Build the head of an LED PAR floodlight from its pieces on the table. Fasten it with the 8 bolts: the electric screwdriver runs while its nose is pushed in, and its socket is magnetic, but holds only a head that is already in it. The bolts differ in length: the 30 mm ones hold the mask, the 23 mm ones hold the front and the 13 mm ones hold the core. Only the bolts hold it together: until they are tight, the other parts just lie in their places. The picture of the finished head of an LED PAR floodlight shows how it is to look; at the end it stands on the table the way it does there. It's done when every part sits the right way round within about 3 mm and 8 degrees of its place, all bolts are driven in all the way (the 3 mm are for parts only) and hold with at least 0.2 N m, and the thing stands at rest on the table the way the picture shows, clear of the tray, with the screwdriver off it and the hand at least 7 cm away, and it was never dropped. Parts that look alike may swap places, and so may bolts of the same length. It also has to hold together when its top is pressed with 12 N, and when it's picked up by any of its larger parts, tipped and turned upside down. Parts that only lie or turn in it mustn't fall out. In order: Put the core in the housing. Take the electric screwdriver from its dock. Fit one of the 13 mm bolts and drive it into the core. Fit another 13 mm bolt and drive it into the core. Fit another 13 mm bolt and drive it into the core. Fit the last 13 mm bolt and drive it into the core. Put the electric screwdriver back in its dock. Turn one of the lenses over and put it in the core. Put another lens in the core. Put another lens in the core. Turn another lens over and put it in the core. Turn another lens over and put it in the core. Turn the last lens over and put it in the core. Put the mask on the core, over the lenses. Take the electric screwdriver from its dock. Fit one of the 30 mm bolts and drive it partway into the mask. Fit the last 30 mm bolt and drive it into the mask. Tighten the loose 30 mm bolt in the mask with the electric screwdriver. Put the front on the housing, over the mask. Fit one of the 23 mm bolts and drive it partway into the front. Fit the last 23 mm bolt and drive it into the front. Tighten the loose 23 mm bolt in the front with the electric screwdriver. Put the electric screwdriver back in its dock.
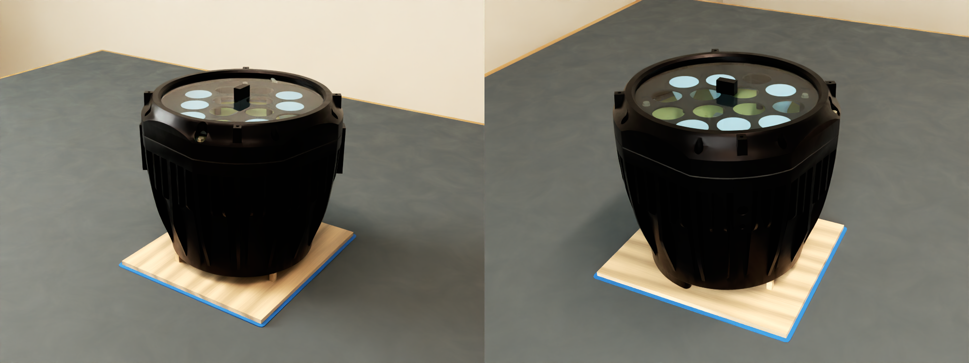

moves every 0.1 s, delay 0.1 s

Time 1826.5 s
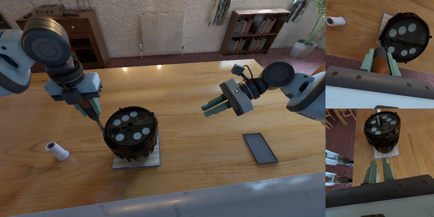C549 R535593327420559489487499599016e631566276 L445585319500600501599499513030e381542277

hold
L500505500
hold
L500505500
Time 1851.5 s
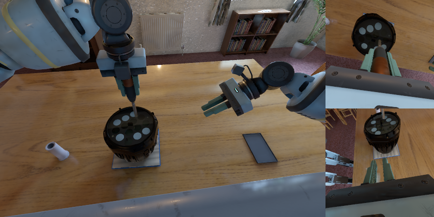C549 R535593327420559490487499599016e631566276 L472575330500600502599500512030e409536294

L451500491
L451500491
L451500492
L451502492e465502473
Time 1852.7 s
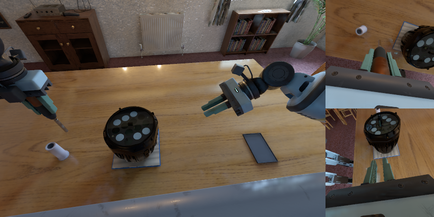C549 R535593327420559490487499599016e631566276 L408585319500600501599500512030e366544258

L458522492500500500500
L462519494
L467516495
L475512496
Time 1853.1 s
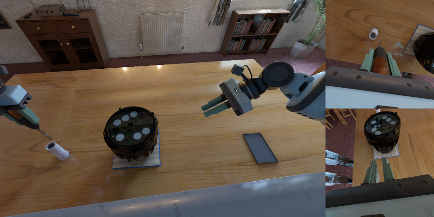C549 R535593327420559490487499599016e631566276 L391594316500600501599500512030e360548246

L483508498
L490504499
hold
hold
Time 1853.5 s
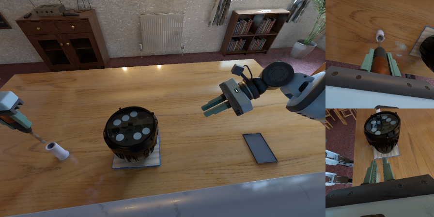C549 R535593327420559489487499599016e631566276 L384597315500600501599500512030e359549241

hold
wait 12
L500500500
L501503500
L501506500
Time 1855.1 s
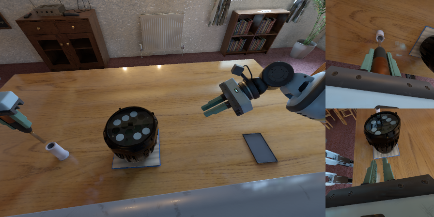C549 R535593327420559489487500599016e631566276 L384598315500600501599500512030e359549241

L500512501
L500518501
L500524501e500503501
L500529502
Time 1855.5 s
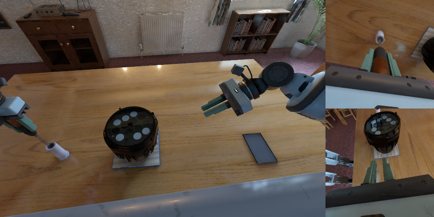C549 R535593327420559489487500599016e631566276 L384604315500600501599500512030e359550242

L500531501
L500531500
L500529499
L500525500
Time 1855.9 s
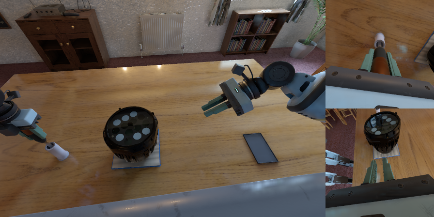C549 R535593327420559489487499599016e631566276 L384618315500600501599500512030e359553242

L499519500
L499514500
L499510500
L500508500
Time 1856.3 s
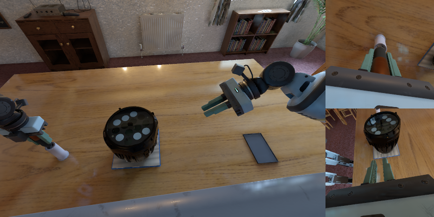C549 R535593327420559489487500599016e631566276 L384626315500600501599500512030e360556243

L500506499
L500504499
hold
hold
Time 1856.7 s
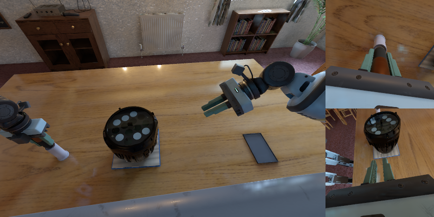C549 R535593327420559489487500599016e631566276 L384628315500600501599500512030e360557243

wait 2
L499500501501500501525
hold
L500501500500500500500
hold
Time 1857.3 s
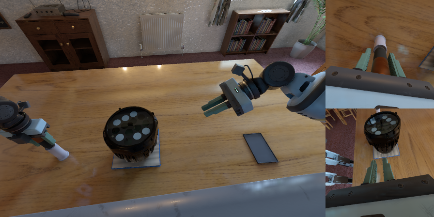C549 R535593327420559489487500599016e631566276 L384628315500600502599500512051e360557243

L500500500
hold
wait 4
L500497500
L500493500
